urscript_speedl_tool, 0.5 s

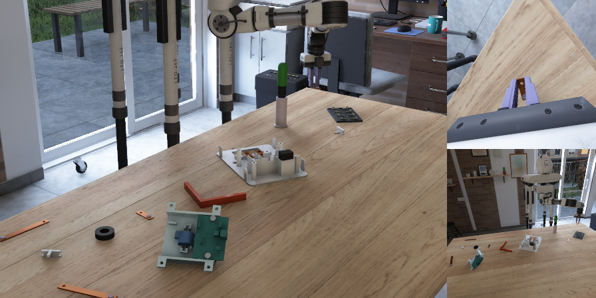R 357 711 2455, 0 100 1, 96 0 29, 15. Base. Camera 779, 0 37 93, 100 0 0

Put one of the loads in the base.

speedl(in_tool([-0.226, -0.069, -0.010, 0.00, 0.00, -0.04]), a=5)
rq_move(254)
set_base([0.000, 0.000, 0.000])
